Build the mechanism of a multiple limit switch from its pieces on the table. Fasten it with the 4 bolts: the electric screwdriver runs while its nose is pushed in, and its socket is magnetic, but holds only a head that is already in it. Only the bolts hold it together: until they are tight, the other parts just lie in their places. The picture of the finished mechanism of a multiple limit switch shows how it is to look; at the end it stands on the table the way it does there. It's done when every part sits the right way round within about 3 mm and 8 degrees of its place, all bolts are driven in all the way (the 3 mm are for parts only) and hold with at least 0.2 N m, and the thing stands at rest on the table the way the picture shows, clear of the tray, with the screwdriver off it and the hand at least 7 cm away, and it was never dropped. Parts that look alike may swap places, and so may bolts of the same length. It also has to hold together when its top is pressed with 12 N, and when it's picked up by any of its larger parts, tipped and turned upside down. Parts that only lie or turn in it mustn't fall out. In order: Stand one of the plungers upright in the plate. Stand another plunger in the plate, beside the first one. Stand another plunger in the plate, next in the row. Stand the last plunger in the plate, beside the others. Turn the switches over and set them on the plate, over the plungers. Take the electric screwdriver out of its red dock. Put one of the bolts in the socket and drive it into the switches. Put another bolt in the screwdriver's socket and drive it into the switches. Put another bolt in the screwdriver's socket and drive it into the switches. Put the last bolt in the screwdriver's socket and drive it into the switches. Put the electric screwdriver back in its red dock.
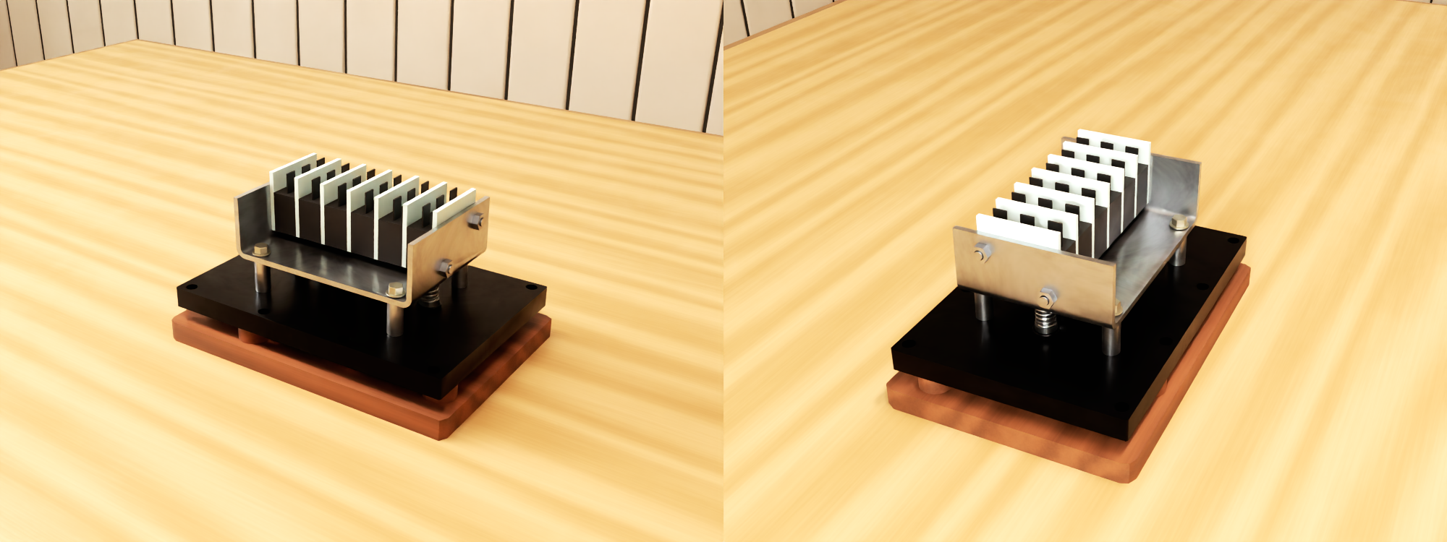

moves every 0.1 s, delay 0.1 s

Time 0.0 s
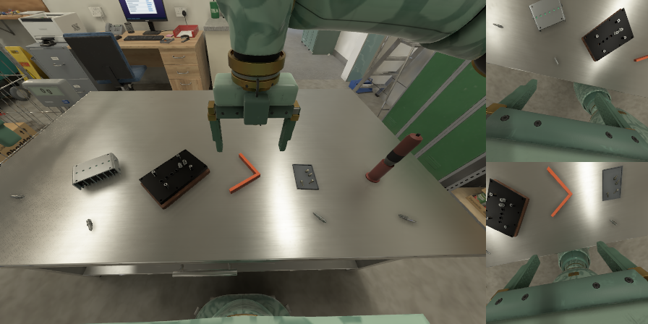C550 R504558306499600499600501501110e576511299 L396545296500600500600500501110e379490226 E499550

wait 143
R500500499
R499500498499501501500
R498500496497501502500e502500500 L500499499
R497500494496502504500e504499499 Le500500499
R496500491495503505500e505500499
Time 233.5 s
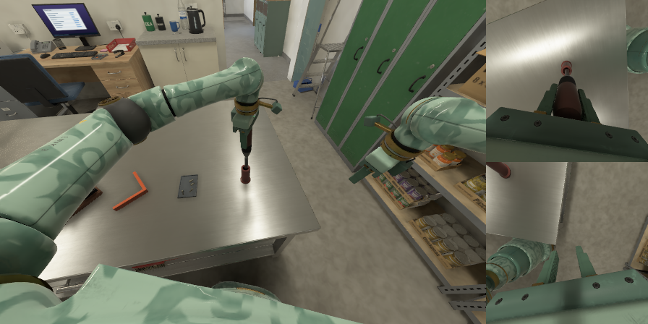C550 R579602319492599509580501560034e626538259 L503595353500600500468500405037e439547319 E510550

R465524518498477497500 L495479481500473501500
R466524518498477497500 L495486478500471501500
R467523518499477497500 L495490478500470500500
R468523518499478497500 L495492478500470500500
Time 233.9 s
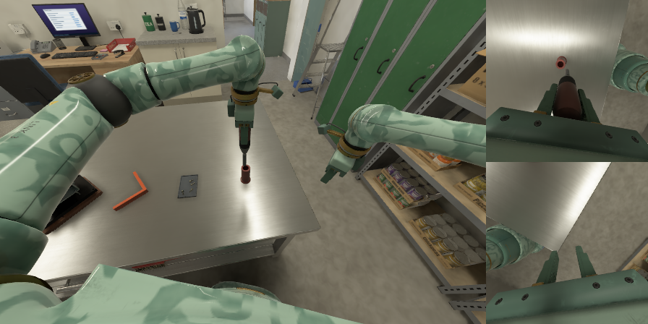C550 R566612326494600502558501582034e617543271 L501588346500600501502501400037e435540319 E510550

R470522517500479497500e467513526 L495491478499470500500
R473519515500482497500 L495491477499470499500
R478515512500485497500 L495491477500469500500
R484511508501489498500 L494492477500470500500
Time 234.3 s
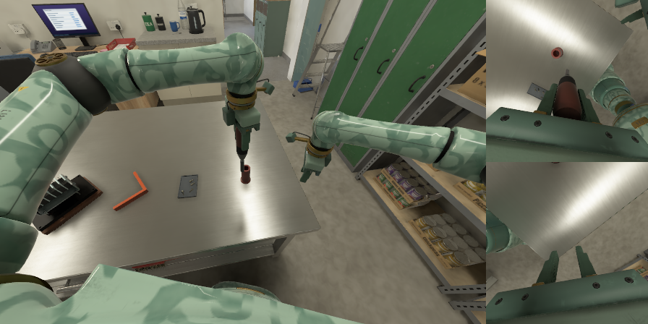C550 R553622333498600499529501596034e602549283 L499585337500600500546500411037e429533318 E510550

R491507505501494499500 L495492479500472500500
R497503502 L496493481500476500500
L498494485500481500500
L498495490500486500500
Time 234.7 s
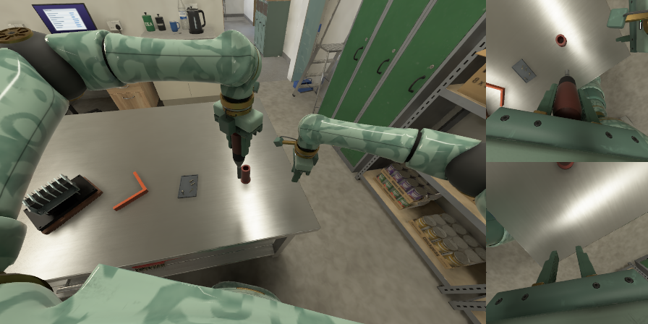C550 R548625336500600499519501598034e597552286 L497583328500600501578501437037e426525316 E510550

L498496494500491500500
L499498497
hold
hold
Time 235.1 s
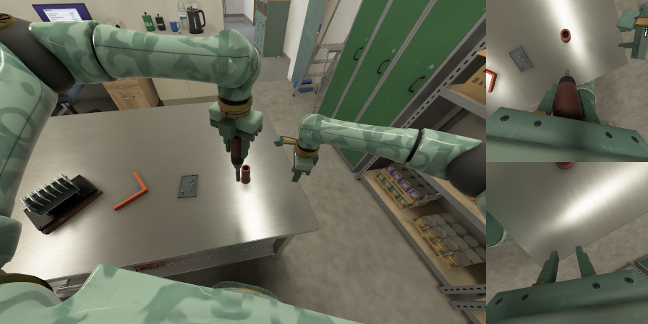C550 R548625336500600499519501598034e597552286 L496582325499600500586501449037e425522315 E510550

hold
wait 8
B499506504
B498518511
B496529518
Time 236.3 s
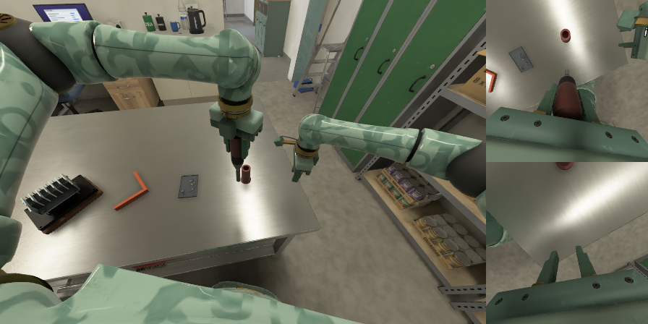C550 R548626336500600499519501598034e596552286 L496582325499600500586501449037e424522316 E510550

B494537523
B493543527
B493546528
B493545528
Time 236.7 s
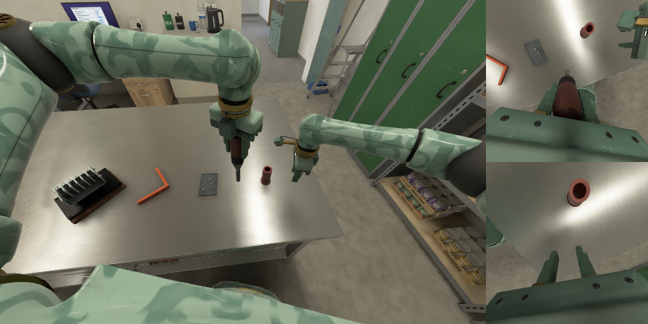C550 R548625336500600499519501598034e597552286 L496582325499600500586501449037e425522315 E510550

B494541525
B495533520
B496523514
B498512507
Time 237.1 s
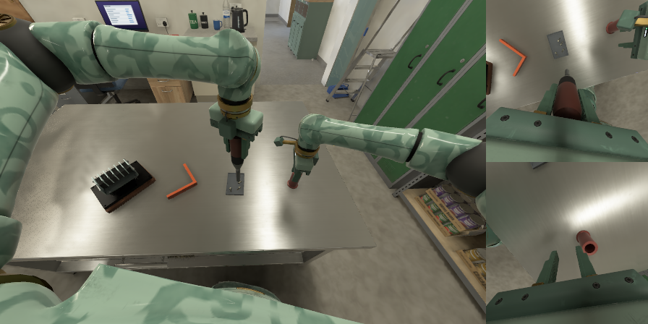C550 R548625336501600499519501598034e598552286 L496582325500600500586500449037e426522315 E510550

B500509505
B501516510
B501528518
B501539524
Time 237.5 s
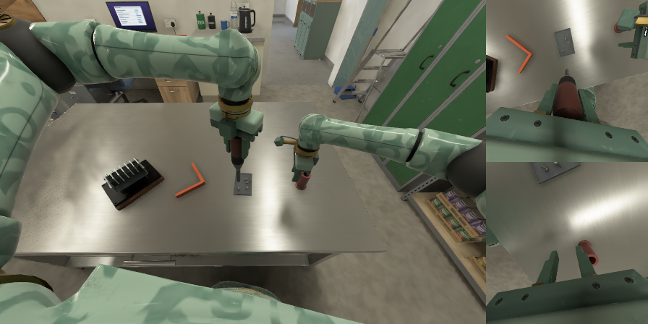C550 R547626336500600499519501598034e595552286 L496582325499600501586501449037e423522316 E510550

B501546528
L499498499 B501549530
B500548529
B500543526
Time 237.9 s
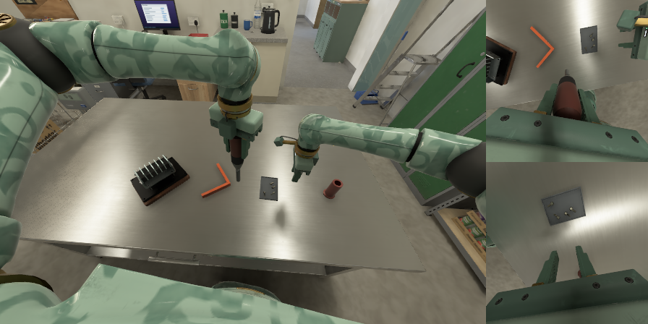C550 R548625336500600499519501598034e597552286 L496582325500600500586501449037e425522315 E510550

B501534521
B501522514
hold
hold
